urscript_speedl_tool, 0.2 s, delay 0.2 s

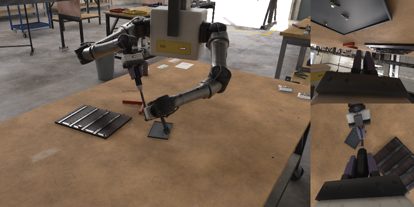R -80 466 1287, 28 81 -52, -87 0 -49, 27. L -19 628 1178, -37 65 66, -87 0 -49, 10. Base. Camera 705, 1 43 90, 100 -2 0

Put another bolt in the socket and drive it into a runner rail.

speedl(in_tool([-0.010, 0.078, 0.010, 0.01, -0.19, 0.01]), a=5) # right
rq_move(255) # right
speedl(in_tool([0.002, -0.010, -0.003, 0.05, 0.12, 0.28]), a=5) # left
rq_move(228) # left
set_base([0.000, 0.000, 0.00])
